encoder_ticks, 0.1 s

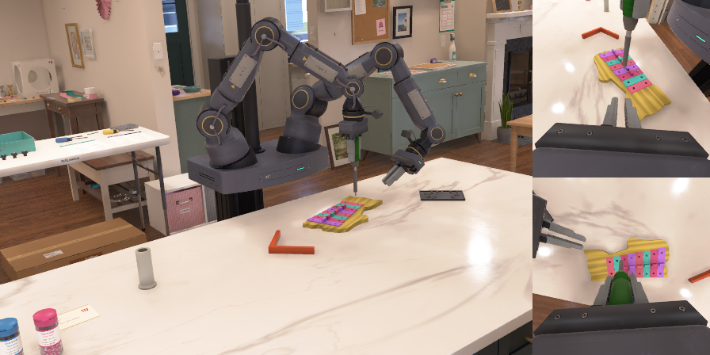R joints -51 52 -12 87 -6 56 26, 406 111 959, -1 0 -100, 35 -94 0, 29. L joints 18 53 -18 88 38 74 27, 435 232 854, -16 -80 -58, -98 19 0, 12. Torso joints 540. Base. Camera 1759 -1111 1434, -80 52 -28, 56 83 -7
1465,2639,1908,3035,1981,2683,2340,29,2249,2654,1843,3047,2483,2895,2351,12,540,0,0,2048

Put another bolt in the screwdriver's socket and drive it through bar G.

1481,2652,1908,3056,1979,2642,2330,0,2183,2605,1772,3041,2415,2796,2403,12,540,0,0,2048
